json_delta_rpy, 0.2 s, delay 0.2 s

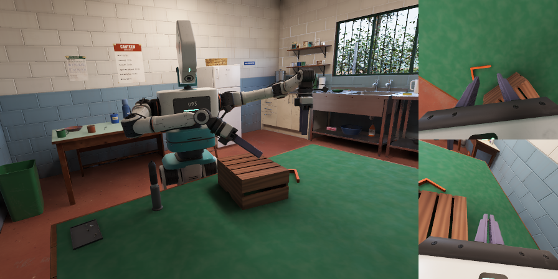R 608 128 250, 43 70 -58, 90 -28 33, 6. L 459 460 268, 0 0 -100, 86 -50 0, 53. Base. Camera 1371 -314 555, -92 30 -26, 32 95 -5

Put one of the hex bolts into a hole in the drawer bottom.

{"right": {"position": {"x": -12.1, "y": 43.5, "z": -7.5}, "rotation": {"roll": 6.1, "pitch": 1.9, "yaw": -2.4}, "grip": 0.00}}
